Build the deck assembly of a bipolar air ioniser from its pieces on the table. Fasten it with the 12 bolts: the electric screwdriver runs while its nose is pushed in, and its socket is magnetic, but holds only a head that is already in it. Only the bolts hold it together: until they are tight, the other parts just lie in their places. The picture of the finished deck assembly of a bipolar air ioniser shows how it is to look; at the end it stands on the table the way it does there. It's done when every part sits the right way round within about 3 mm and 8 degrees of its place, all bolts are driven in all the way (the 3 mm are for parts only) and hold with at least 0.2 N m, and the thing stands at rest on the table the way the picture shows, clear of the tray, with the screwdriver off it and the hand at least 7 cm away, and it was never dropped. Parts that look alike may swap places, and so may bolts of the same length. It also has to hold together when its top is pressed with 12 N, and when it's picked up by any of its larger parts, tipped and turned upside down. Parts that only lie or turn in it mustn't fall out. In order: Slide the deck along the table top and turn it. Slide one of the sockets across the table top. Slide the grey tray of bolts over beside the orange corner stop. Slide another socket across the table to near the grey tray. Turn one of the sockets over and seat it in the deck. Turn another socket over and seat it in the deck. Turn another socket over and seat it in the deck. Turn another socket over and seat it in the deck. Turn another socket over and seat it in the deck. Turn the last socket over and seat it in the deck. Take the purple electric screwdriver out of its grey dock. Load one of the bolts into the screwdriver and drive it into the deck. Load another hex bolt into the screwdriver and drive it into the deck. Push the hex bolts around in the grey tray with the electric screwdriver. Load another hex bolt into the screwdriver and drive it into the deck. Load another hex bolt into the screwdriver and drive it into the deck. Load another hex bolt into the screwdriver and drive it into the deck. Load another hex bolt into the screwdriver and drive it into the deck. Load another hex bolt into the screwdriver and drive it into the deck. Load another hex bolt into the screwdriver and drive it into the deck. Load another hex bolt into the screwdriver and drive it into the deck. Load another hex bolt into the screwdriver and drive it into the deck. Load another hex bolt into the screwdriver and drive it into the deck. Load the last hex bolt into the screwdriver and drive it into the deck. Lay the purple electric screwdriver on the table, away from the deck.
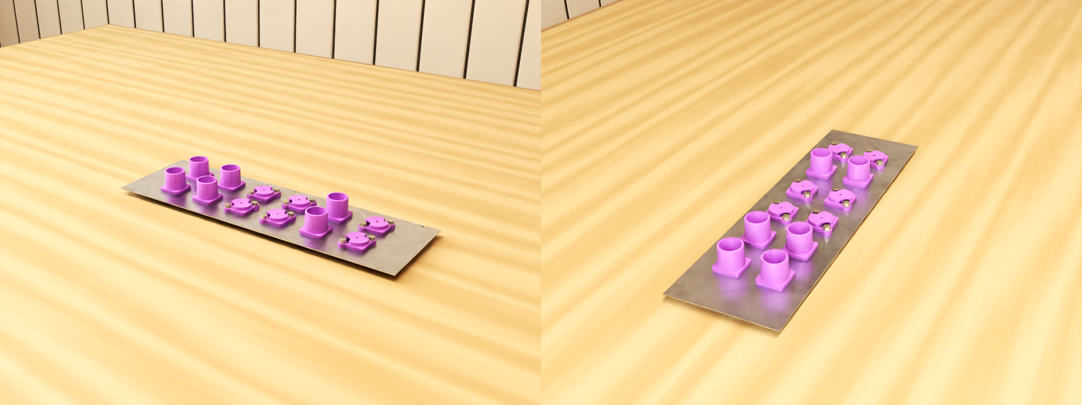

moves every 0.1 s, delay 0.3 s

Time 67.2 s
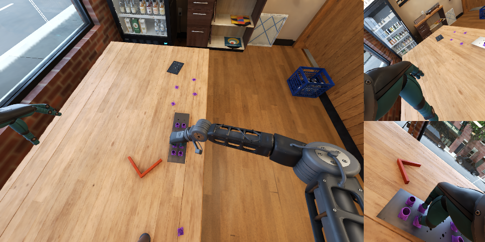C560 R494666306500600500401500510010t515528624i515564625m507543574r490540566e595590268 L375602303500600500487500401096t515512623i521394624m504394625r487393622e365612211 E508561

R501501488500498500500
Ri499505501
hold
hold
Rt501495502i499506501
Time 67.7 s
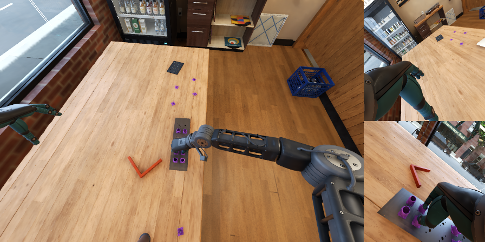C560 R496666298500600500400500503011t516528624i515564625m507543574r490540566e598589266 L375602303500600500487500401096t515512623i521394624m504394625r487393622e365612211 E508561

hold
hold
Rt501495501
Ri499506501
Rt501495500
hold
Ri499507501
hold
Rt500495501
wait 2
Rt500494500
hold
Ri500508500
hold
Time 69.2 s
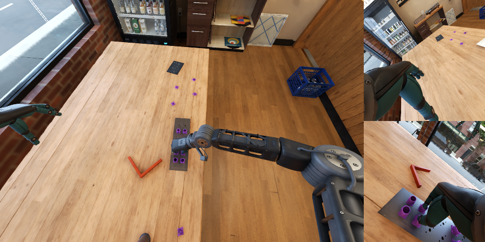C560 R496666298500600500400500503010t516529624i515565625m507543574r490540566e598589266 L375602303500600500487500401096t515512623i521394624m504394625r487393622e365612211 E508561

hold
R499500499t499494501
Ri499508502
hold
R498501499501503499500
R495501500502508499500t499493502
R491501501503512499500
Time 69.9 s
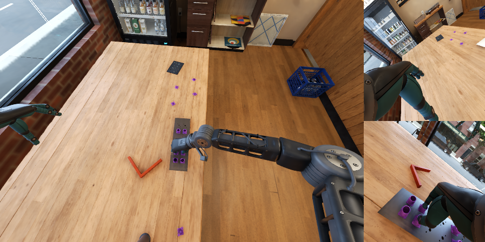C560 R496666298500600500400500504010t515529624i515565625m507543574r490540566e598589266 L375602303500600500487500401096t515512623i521394624m504394625r487393622e365612211 E508561

R487501503502515499500
R484502504501517500500
R483502504501517501500i499510502
R487501504501513501500t496496500i499511502
Rt495497500i498512502
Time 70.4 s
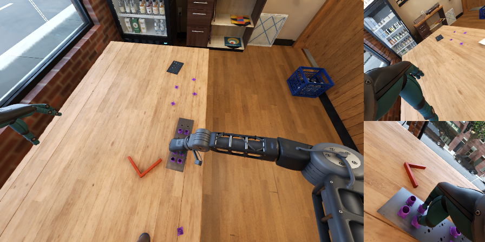C560 R492666299502600503403502523011t517527625i515563625m507543574r490540566e596588268 L376603303500600500487500401096t515512623i521394624m504394625r487393622e365612212 E508561

Ri498515503
R496501501t498499500i498516503
Rt498500500
Ri498517502
Rt499501500i498518502
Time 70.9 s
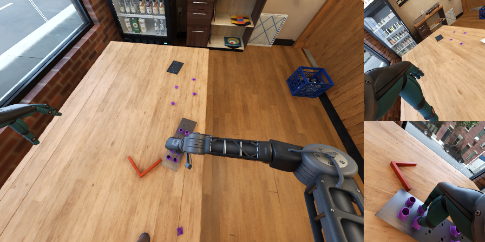C560 R489666300502600503407501537012t514525625i516561625m507543574r490540566e594591268 L376603303500600500487500401096t515512623i521394624m504394625r487393622e365612212 E508561

hold
Ri498519501
Rt500501499
Ri498519501
Rt501500500
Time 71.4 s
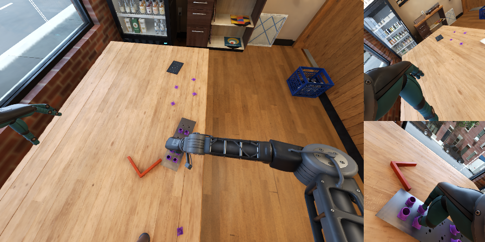C560 R489666300502600503407501537011t513527625i515563625m507543574r490540566e594591268 L376603303500600500487500401096t515512623i521394624m504394625r487393622e365612212 E508561

Rt502500500i498519502
R495501501
hold
Rt503499500i498519501
hold
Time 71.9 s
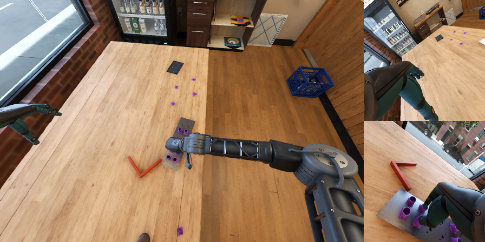C560 R489666300502600503407501537010t513529624i515564625m507543574r490540566e594591268 L376603303500600500487500401096t515512623i521394624m504394625r487393622e365612212 E508561

Rt503498501
Rt503498501
R495500500
R494501500t504498501i498518502
Rt504497501
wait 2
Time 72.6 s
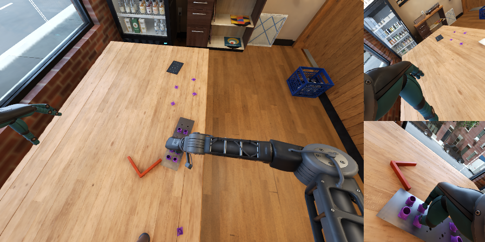C560 R489666300502600503407501537010t514529624i515565625m507543574r490540566e594591268 L376603303500600500487500401096t515512623i521394624m504394625r487393622e365612212 E508561

hold
Rt505497500
hold
hold
hold
R495501499i497519501
hold
Rt505496501
hold
Rt506496501
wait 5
Rt507496502
hold
Ri497520501
Rt507495501
Rt507495500
hold
hold
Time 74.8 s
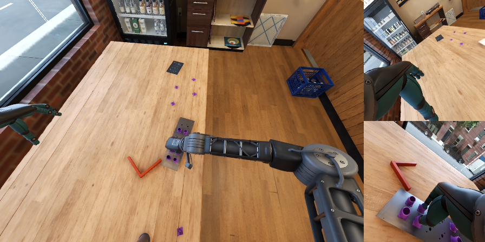C560 R489666300502600503407501537010t515529625i515565625m507543574r490540566e594591268 L376603303500600500487500401096t515512623i521394624m504394625r487393622e365612212 E508561

hold
hold
hold
hold
hold
Rt507494501
hold
hold
hold
hold
Rt508494501
Ri497521501
hold
hold
hold
hold
hold
Rt508493501
hold
hold
hold
Ri496521501
hold
hold
Ri496522501
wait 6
Rt508492501
hold
Ri497523500
hold
hold
R495500500
hold
Rt508492501
Ri496523502
hold
hold
R495501499
Ri496524501
hold
hold
Rt508491502
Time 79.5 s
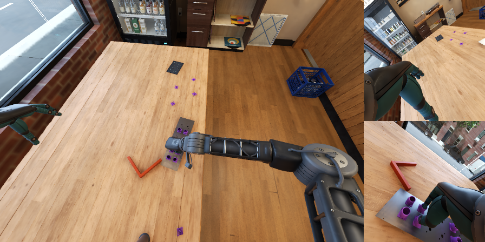C560 R489666300502600504407501537010t515529624i515565626m507543574r490540566e594591268 L376603303500600500487500401096t515512623i521394624m504394625r487393622e365612212 E508561

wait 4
Rt508491501
Ri496524500
hold
hold
R496501500
R497500500e499498501
hold
R498499500t507490501
R499498500
R499497500
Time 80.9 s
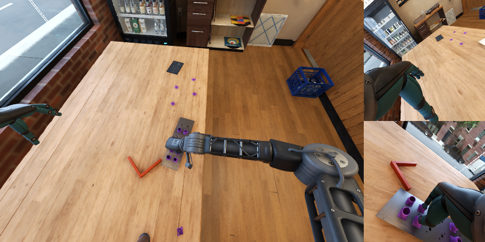C560 R489666300502600503407501536010t515529624i515565625m507543574r490540566e594590268 L375603303500600500487500401096t515512623i521394624m504394625r487393622e365612211 E508561

R498492501i497522500
R498484501t507487502
R498476502t506487502i497521501
R498472503i496520501
R499478502t504484502
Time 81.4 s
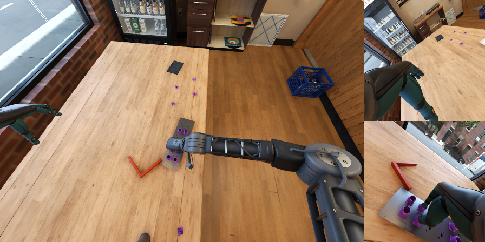C560 R490663299502600503407501536010t516531624i515568625m507543574r490540566e595589268 L375603303500600500487500401096t515512623i521394624m504394625r487393622e365612212 E508561

Rt503482502i497516500
Rt502481502i497515500
R500500500t502480503i497514501
R500499500t501479503i497513501
Rt501479503
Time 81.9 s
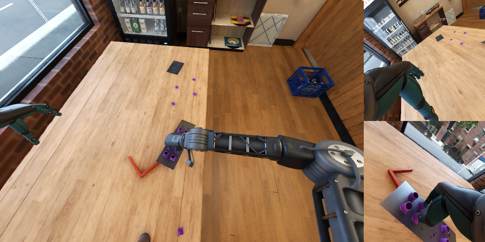C560 R489655300502600503407500537008t518533623i514570626m507543574r490540566e596585268 L375603303500600500487500401096t515512623i521394624m504394625r487393622e365612211 E508561

Rt501480502i498514500
Rt500480502
Ri498514501
Rt500481502
Rt500482501i497515501
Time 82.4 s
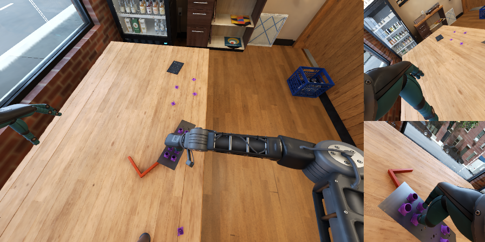C560 R489655300502600503407500537011t517529624i515566626m507543574r490540566e597585268 L375603303500600500487500401096t515512623i521394624m504394625r487393622e365612212 E508561

hold
Rt499483501
Rt499484501
hold
Rt499485501
Ri497517501
Rt498486501
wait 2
Rt498486502
hold
Rt497486502
Rt497486501
hold
Ri498515502
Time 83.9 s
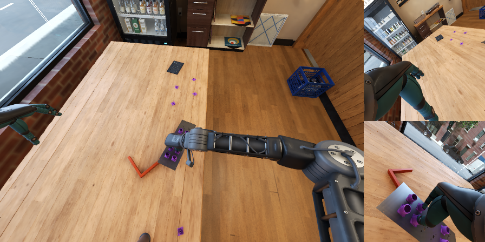C560 R489655300502600503407500537012t516528625i515566625m507543574r490540566e597585268 L375603303500600500487500401096t515512623i521394624m504394625r487393622e365612212 E508561

Rt496486501
hold
Rt496485501
R500500500i498514501
Ri498513501
hold
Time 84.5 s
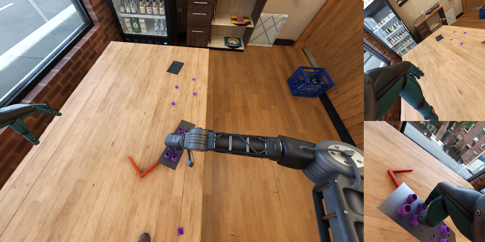C560 R489655300502600503407500537011t515529625i515567626m507543574r490540566e597585268 L375603303500600500487500401096t515512623i521394624m504394625r487393622e365612212 E508561

hold
Ri499513500
Ri499512500
Rt496485500
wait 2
R501500500t496487501
R503504500
R504508500i499513502
R503509500
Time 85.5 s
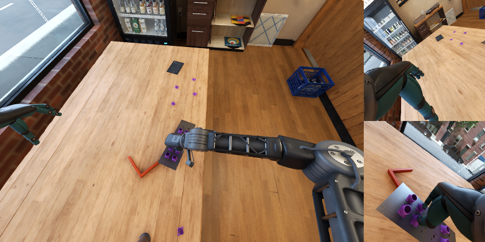C560 R489655300502600503407500537012t515527624i515565625m507543574r490540566e597585268 L375603303500600500487500401096t515512623i521394624m504394625r487393622e365612212 E508561

R502508500t498487502
R501508500i498513502e499501500
R501508500t499487502
R500507500
R500508500
